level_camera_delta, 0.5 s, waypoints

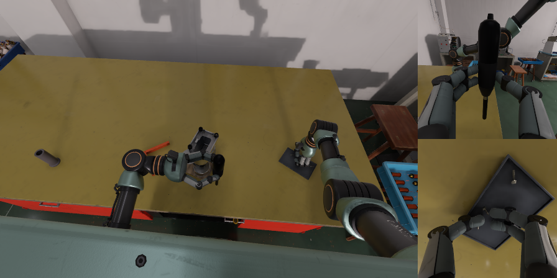R 417 792 397, -1 100 1, -1 1 -100, 8, tips 0 -13 129, 12 12 130, -12 12 131. L 18 513 218, 100 1 -10, -10 1 -100, 26, tips 0 21 145, 12 -22 146, -12 -22 146. Base. Camera 799, 0 84 54, 100 0 0

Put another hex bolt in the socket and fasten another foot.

R500505500500500500500t500500500i500500500m500500500 L500499500500500500485t500478491i500519493m500516495 B500500500
